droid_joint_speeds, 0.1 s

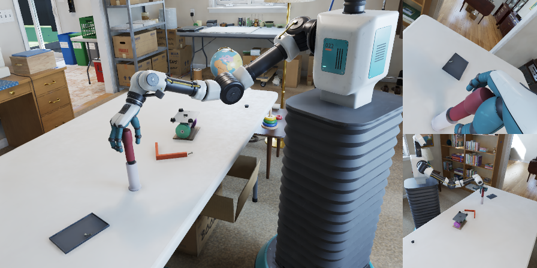R joints 52 19 58 32 -74 -24, 671 -362 180, 4 6 -100, 97 25 6, 64, tips 15 7 125, 24 86 125, 6 86 125, -10 40 66, -22 39 60. Torso joints 357. Base. Camera 1046 602 682, -52 -74 -43, -80 59 -4

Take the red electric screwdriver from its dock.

[0.00, 0.00, 0.00, 0.00, 0.00, 0.00, 0.34, 0.000, 0.000, 0.000, 0.000, 0.000, 0.000, 0.000, 0.000, 0.000, 0.000, 0.000, 0.000, 0.000, 0.000, 0.000, 0.000, 0.000, 0.000, 0.00]
